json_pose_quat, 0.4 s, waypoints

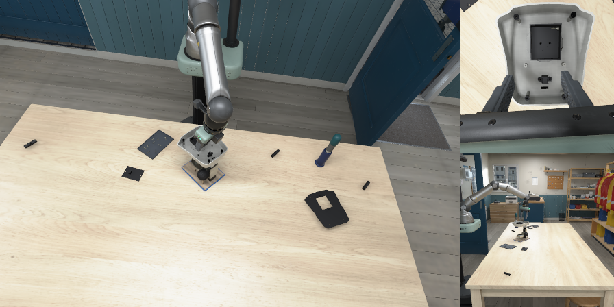R 637 101 1011, -16 -19 -97, -79 62 1, 64. Base. Camera 1219 159 1788, -57 4 -82, -7 99 9
{"arm": {"position": [0.637, 0.101, 1.011], "rotation": [0.116, 0.434, -0.892, 0.051], "gripper": 0.064}, "base": [0.000, 0.000, 0.000]}

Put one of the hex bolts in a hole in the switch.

{"arm": {"position": [0.628, 0.095, 1.015], "rotation": [0.135, 0.165, -0.971, 0.112]}}
